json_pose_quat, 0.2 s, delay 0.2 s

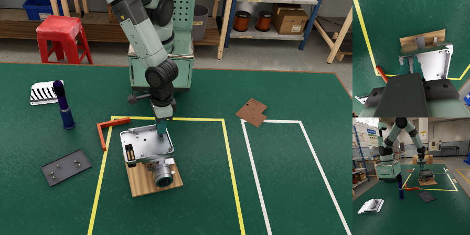R 398 7 144, 0 0 -100, 96 27 0, 12. Camera 1090 14 869, -72 4 -70, 1 100 5
{"arm": {"position": [0.398, 0.007, 0.144], "rotation": [0.001, 0.605, 0.796, 0.000], "gripper": 0.012}}

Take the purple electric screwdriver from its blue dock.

{"arm": {"position": [0.398, 0.003, 0.165], "rotation": [0.002, 0.605, 0.796, 0.000], "gripper": 0.030}}
